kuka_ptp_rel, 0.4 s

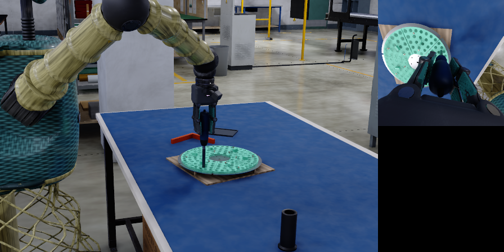R joints 137 38 44 118 -62 -65 -40, 633 -159 177, 0 1 -100, -99 -15 0, 34. Torso joints 512. Base. Camera 370 -1765 646, 12 95 -27, 99 -13 0

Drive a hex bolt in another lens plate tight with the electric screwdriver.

PTP_REL {A1 -0.11, A2 -0.10, A3 -0.11, A4 0.09, A5 -0.12, A6 0.23, A7 0.13}
GRIP(24.0)
